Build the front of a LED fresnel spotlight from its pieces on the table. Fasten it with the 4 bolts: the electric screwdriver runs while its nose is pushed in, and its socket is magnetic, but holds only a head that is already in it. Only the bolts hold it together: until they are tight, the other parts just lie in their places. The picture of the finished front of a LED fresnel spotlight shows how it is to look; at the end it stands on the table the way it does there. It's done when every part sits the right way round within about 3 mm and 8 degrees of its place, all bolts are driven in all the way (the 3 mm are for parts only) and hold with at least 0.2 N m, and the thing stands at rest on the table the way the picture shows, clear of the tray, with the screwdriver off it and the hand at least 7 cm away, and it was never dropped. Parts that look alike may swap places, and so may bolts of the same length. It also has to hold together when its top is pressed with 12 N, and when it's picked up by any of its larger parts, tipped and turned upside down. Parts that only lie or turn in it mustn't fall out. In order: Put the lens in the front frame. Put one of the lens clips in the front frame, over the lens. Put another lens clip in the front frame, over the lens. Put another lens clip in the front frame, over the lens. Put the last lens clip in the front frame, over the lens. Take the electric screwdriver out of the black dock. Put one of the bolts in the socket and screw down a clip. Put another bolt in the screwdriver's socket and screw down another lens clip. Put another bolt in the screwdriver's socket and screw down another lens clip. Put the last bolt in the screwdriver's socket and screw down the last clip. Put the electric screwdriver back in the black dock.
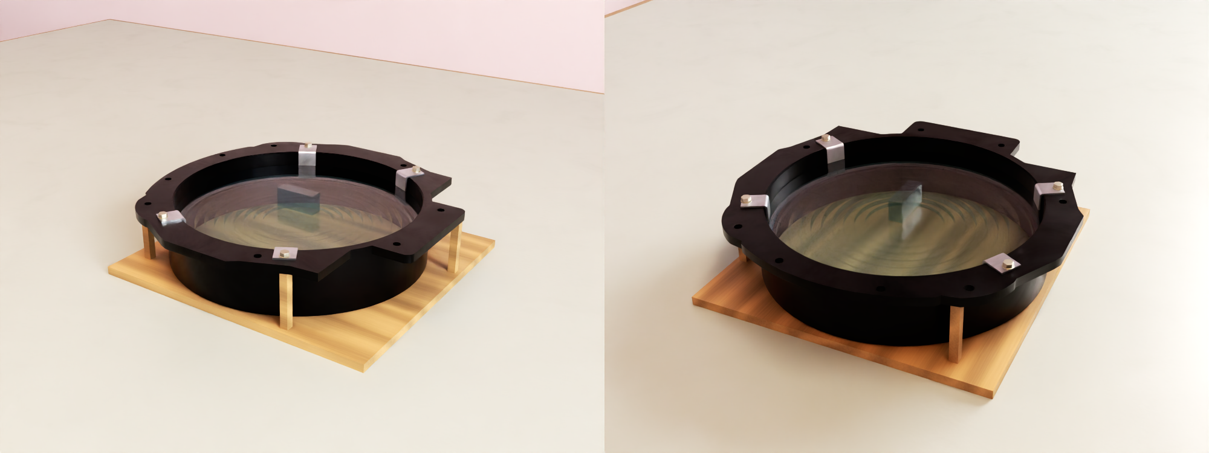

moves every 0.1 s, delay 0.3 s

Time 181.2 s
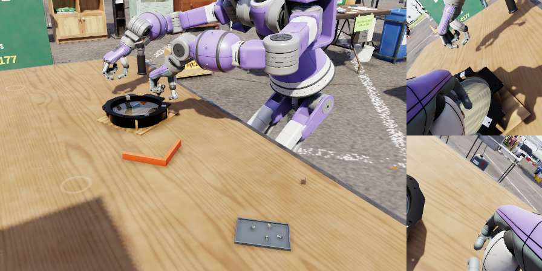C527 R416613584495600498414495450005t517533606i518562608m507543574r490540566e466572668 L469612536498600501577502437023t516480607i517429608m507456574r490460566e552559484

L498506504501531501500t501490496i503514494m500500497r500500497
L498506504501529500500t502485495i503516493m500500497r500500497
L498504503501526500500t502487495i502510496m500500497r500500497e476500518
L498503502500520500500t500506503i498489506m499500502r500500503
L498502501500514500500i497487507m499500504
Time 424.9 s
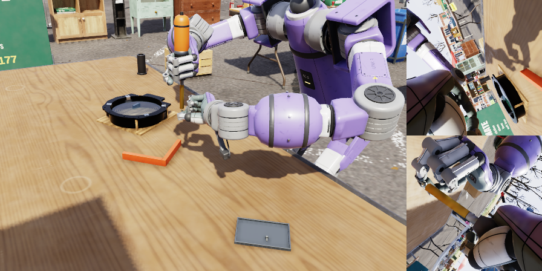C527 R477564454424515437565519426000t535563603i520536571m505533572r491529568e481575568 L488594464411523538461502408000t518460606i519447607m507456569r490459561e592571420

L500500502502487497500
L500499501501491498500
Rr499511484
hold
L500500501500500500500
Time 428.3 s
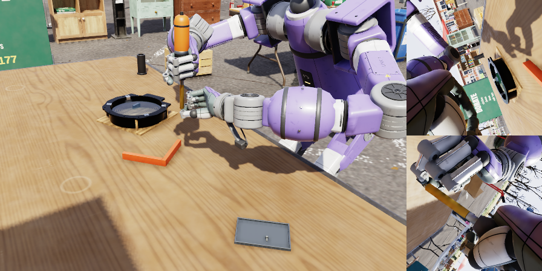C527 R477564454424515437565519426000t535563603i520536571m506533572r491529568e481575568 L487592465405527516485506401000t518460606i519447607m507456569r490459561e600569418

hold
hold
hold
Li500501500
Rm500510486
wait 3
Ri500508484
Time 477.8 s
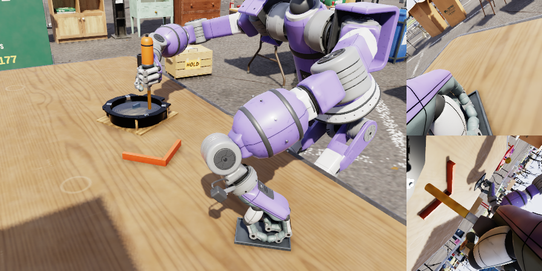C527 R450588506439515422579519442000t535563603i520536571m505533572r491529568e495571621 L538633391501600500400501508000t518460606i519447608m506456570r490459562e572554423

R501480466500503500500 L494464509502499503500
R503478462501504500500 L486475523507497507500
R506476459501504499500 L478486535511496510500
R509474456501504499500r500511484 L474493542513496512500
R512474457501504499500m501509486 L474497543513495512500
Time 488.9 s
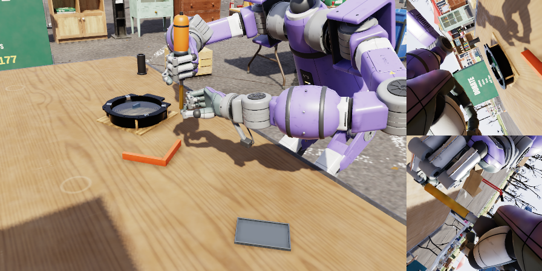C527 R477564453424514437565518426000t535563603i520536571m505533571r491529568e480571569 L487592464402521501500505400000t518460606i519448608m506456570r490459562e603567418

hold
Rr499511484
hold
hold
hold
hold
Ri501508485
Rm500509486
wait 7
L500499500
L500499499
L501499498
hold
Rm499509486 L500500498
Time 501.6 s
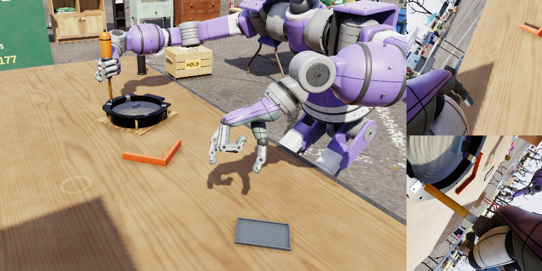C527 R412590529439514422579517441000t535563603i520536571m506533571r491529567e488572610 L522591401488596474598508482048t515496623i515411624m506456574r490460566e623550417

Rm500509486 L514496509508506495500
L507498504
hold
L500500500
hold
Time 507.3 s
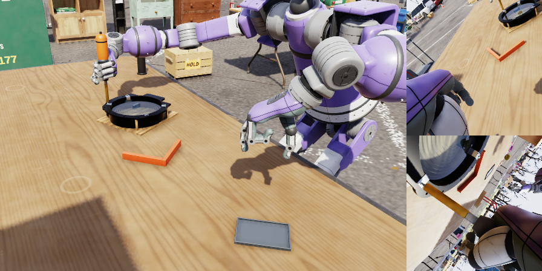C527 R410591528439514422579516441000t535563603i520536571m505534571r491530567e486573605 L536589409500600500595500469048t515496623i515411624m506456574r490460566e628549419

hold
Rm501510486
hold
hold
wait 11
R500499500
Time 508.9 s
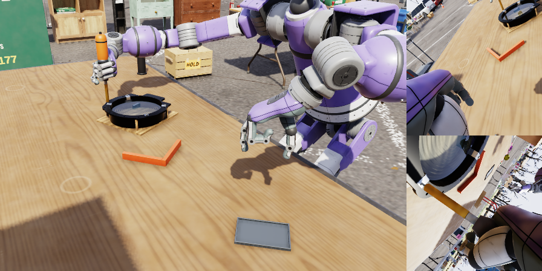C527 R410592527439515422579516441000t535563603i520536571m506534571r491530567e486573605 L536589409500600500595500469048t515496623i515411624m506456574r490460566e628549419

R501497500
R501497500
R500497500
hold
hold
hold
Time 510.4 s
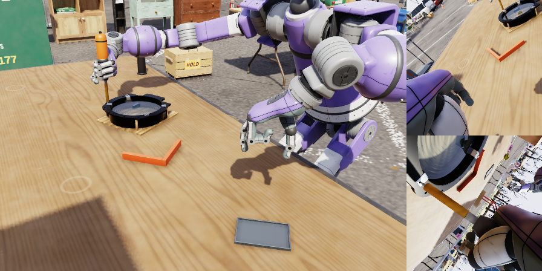C527 R409591528439514422579516441000t535563603i520536571m506534571r491530567e486573605 L536589409500600500595500469048t515496623i515411624m506456574r490460566e628549419

hold
hold
hold
Ri501508486
hold
hold
hold
hold
hold
Rr500511485
Rm500509486
hold
hold
hold
hold
Rr499511485
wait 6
R500500500
hold
R500501500
hold
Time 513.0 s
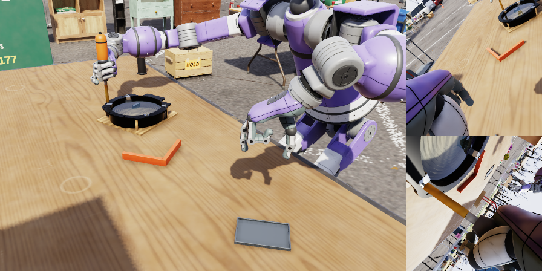C527 R409592528439514422579516441000t535563603i520536571m505533571r491530567e486573605 L536589409500600500595500469048t515496623i515411624m506456574r490460566e628549419

R500501500
R500501500
hold
hold
hold
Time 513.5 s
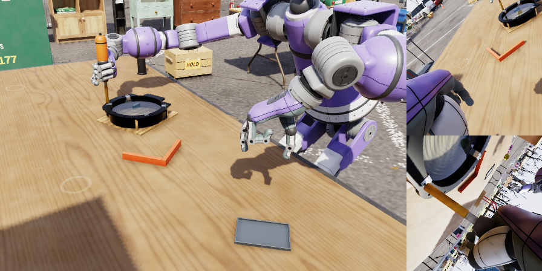C527 R409593528439514422579516441000t535563603i520536571m505533571r491530567e486573605 L536589409500600500595500469048t515496623i515411624m506456574r490460566e628549419

R501500500
Rr499511484
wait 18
R500501500
R500502500
R500503500r499511485
R500504500
R500505500
R500505500
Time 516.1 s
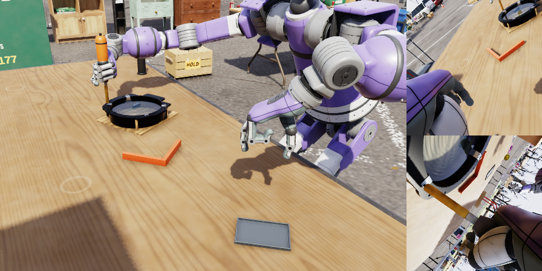C527 R409593527439515422579516441000t535563603i520536571m505533571r491530567e486573605 L536589409500600500595500469048t515496623i515411624m506456574r490460566e628549419

R499505500 L500500500
R499505500
R500505499
hold
R500505500
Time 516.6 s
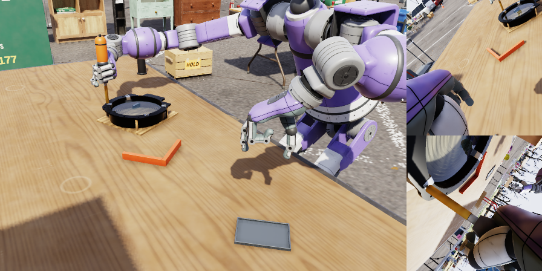C527 R409594527439515422579516441000t535563603i520536571m505533571r491530567e486574604 L536589409500600500595500469048t515496623i515411624m506456574r490460566e628549419

hold
hold
hold
hold
hold
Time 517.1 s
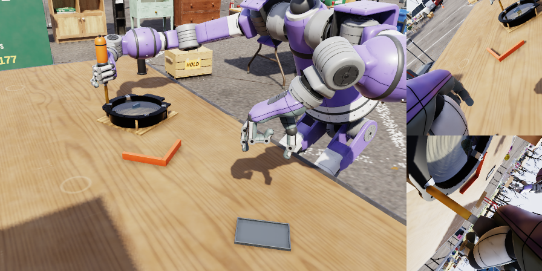C527 R409594527439516422579516441000t535563603i520536571m505533571r491530567e486574604 L536589409500600500595500469048t515496623i515411624m506456574r490460566e628549419

hold
hold
hold
hold
hold
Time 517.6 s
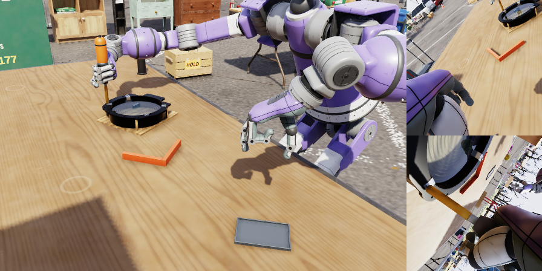C527 R409594527439516422579516441000t535563603i520536571m505533571r491530567e486574604 L536589409500600500595500469048t515496623i515411624m506456574r490460566e628549419

hold
hold
hold
R500504499
hold
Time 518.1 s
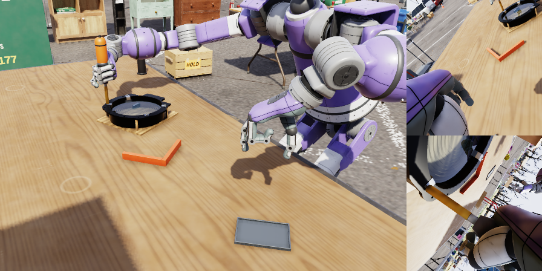C527 R409594527439516422579516441000t535563603i520536571m505533571r491530567e486574604 L536589409500600500595500469048t515496623i515411624m506456574r490460566e628549419

hold
hold
Rt499503498
hold
Rt499504498r500510484
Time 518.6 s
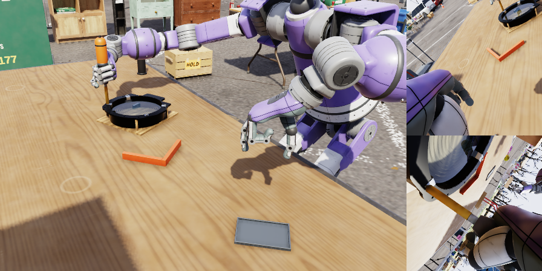C527 R409594527439516422579516441000t535563603i520536571m505534571r491530567e486574603 L536589409500600500595500469048t515496623i515411624m506456574r490460566e628549419

hold
Rt498504498i501507485
Rt498505498
Rt498504498
Rt499502499
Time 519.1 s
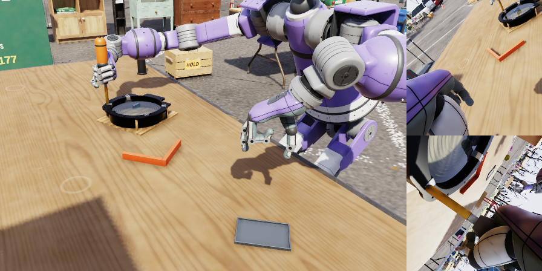C527 R409594527439516422579516441000t535564603i520536571m505534571r491530567e486574604 L536589409500600500595500469048t515496623i515411624m506456574r490460566e628549419

R500503500
R500501501
R500498501
R501495501
R502492502
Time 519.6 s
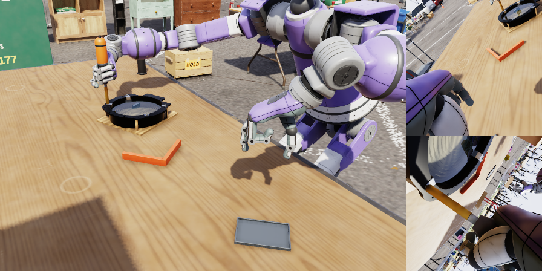C527 R409594527439516422579516441000t535563603i520536571m505534571r491530567e486574604 L536589409500600500595500469048t515496623i515411624m506456574r490460566e628549419

R503489502
R505486502m501509486
R507488501
R507491501
R505494501
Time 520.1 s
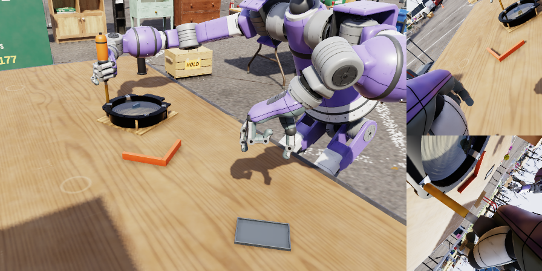C527 R410591528439514422579516441000t535563603i520536571m505534571r491530567e486573605 L536589409500600500595500469048t515496623i515411624m506456574r490460566e628549419

hold
hold
Rr499510484
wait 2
Rm500509486
hold
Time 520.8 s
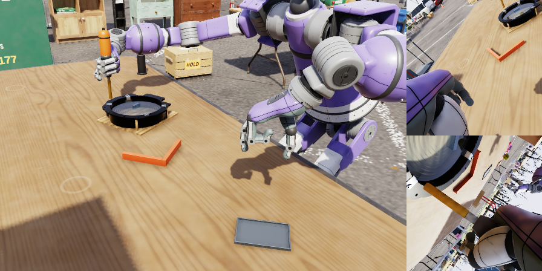C527 R412588528439514422579516441000t535563603i520536571m505534571r491530567e488572609 L536589409500600500595500469048t515496623i515411624m506456574r490460566e628549419

hold
hold
hold
hold
hold
hold
hold
hold
Rm500509486
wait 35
Ri500508485
hold
hold
hold
Rt499503498
hold
Rt499504497
Rt498504497
Rt498505497
hold
Ri501508485
hold
Rt499503499
Rt499502499
hold
Rt499502499
hold
hold
hold
hold
hold
hold
hold
hold
hold
hold
hold
B498498500
B495493500
B492488500
B489483500
Rm500509485 B486479500
B482474500
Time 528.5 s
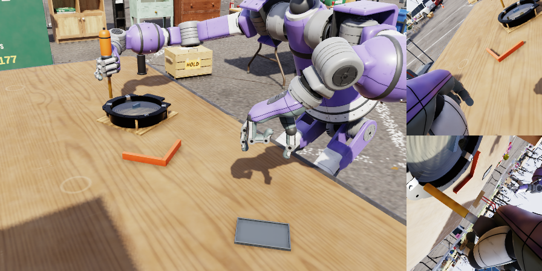C527 R412588531439514422579516441000t535563603i520536571m505534571r491530567e488572612 L536589412500600500595500469048t515496623i515411624m506456574r490460566e628549422

B480471500
B478468500
B476465500
B475464500
Rm500509486 B473461500
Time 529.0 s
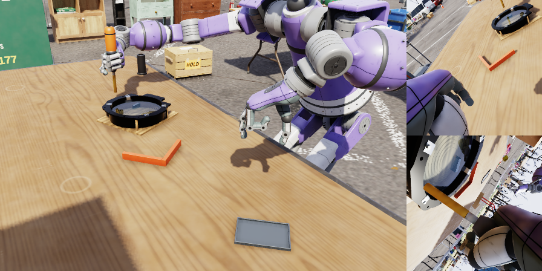C527 R413588545439514422579516441000t535563603i520536571m505533571r491530567e488572624 L537589427500600500595500469048t515496623i515411624m506456574r490460566e629549434

B473461499
B474461499
B474462500
B475463500
B475465500
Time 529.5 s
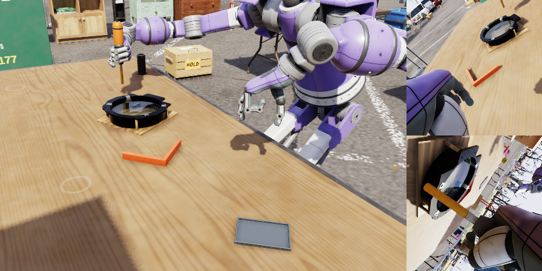C527 R414588570439514422579516441000t535563603i520536571m505534571r491530567e490572648 L537589451500600500595500469048t515496623i515411624m506456574r490460566e630549457

B478467500
B480470500
B482474500
B485478500
B488482500
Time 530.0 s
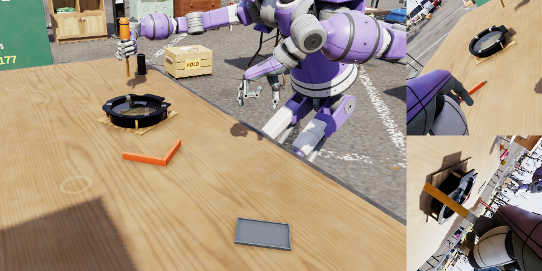C527 R415588592439514422579516441000t535563603i520536571m505534571r491530567e491572671 L539589473500600500595500469048t515496623i515411624m506456574r490460566e631549480

B491487500
B494492500
hold
hold
hold
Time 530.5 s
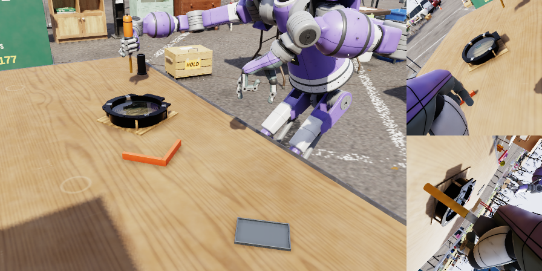C527 R415588604439514422579516441000t535563603i520536571m505534571r491530567e491572684 L539589485500600500595500469048t515496623i515411624m506456574r490460566e631549494

hold
hold
hold
hold
hold
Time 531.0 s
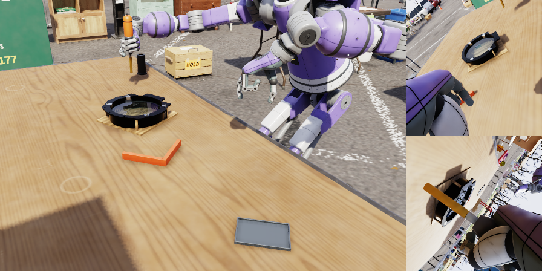C527 R416588604439514422579516441000t535563603i520536571m505534571r491530567e491572685 L539589485500600500595500469048t515496623i515411624m506456574r490460566e632549494

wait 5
R500499502
R498498507501501499500
R496495515501502499500
R493492528500504500500m501510486
R493490540500506500500
R495488549501507500500
R500488552501507499500
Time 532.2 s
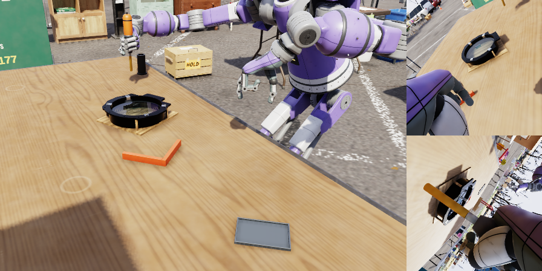C527 R414587608437514423578516439000t535563603i520536571m505534571r491530567e492571686 L539589485500600500595500469048t515496623i515411624m506456574r490460566e632549495

R504488554500506499500
R508490555500506500500
R512490556501505500500
R515491554501505499500
R518490554500505499500m500510487
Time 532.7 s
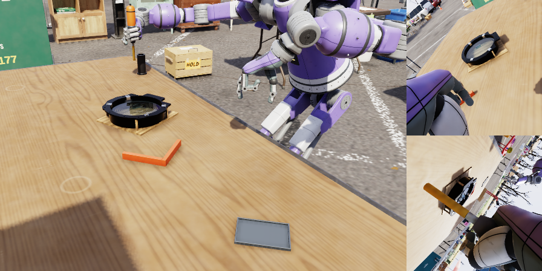C527 R413582635429514431570515430000t535563603i520536571m506534571r491530567e498566699 L539589485500600500595500469048t515496623i515411624m506456574r490460566e632549495

R520490550500504500500
R521492546501503500500
R519493539501503499500
R514495528
R509497516500501499500
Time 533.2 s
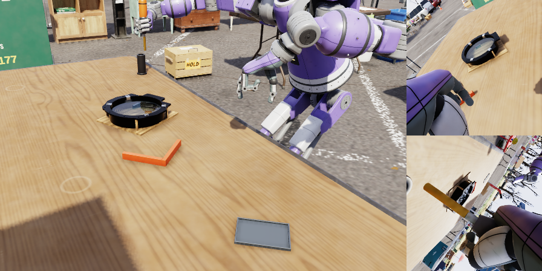C527 R421577665423513438563516424000t535563603i520536571m506534571r491530567e513547715 L539589485500600500595500469048t515496623i515411624m506456574r490460566e632549495

R504499506m500509486
hold
hold
hold
hold
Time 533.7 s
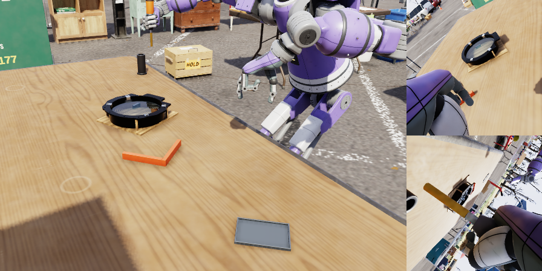C527 R425576673421514440562515423000t535563603i520536571m506534571r491530567e516540717 L539589485500600500595500469048t515496623i515411624m506456574r490460566e632549495

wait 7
R498499498i501507485
R493500494
R485501487
R476503478
R474508476501501500500
R480517482
R488525489
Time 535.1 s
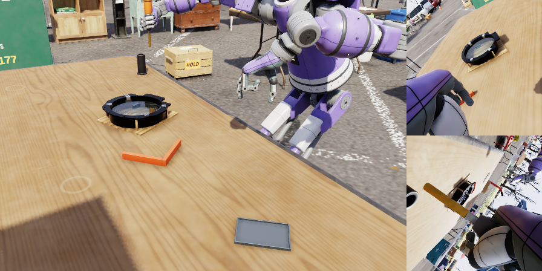C527 R422576670421514440562515423000t535563603i520536571m506534571r491530567e514544716 L539589485500600500595500469048t515496623i515411624m506456574r490460566e632549495

R496530495501500499500
R499534498
R500534500e495513493
R500530500
R500522500
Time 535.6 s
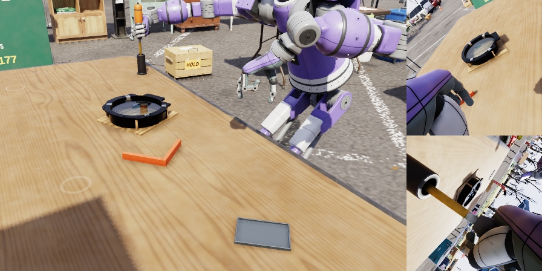C527 R413586662421514440561516423000t535563603i520536571m506534571r491530567e507561710 L539589485500600500595500469048t515496623i515411624m506456574r490460566e632549495

R500513500
R500505501
hold
hold
hold
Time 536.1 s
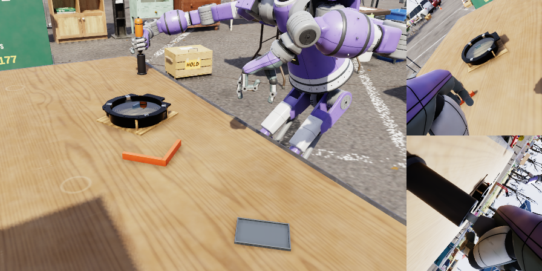C527 R413600662421514440561516423000t535563603i520536571m506534571r491530567e505567706 L539589485500600500595500469048t515496623i515411624m506456574r490460566e632549495

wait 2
R501501500
R501503500
R501504500
R501504500
R501505500
R501505500
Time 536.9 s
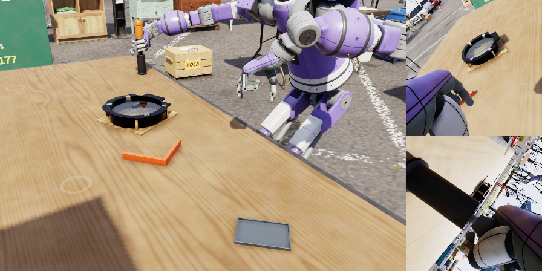C527 R413602662421514440561516423000t535563603i520536571m506534571r491530567e505568706 L539589485500600500595500469048t515496623i515411624m506456574r490460566e632549495

R501504500
R501504500
R500504500i501508486
R500504501
R500504500m499509486
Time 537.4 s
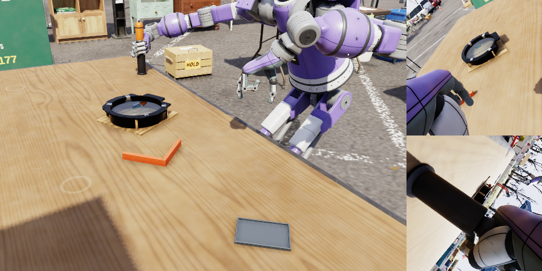C527 R413604662421514440561516423000t535563603i520536571m506534571r491530567e505569705 L539589485500600500595500469048t515496623i515411624m506456574r490460566e632549495

R499505500
R500499500
hold
Rm500509486
hold
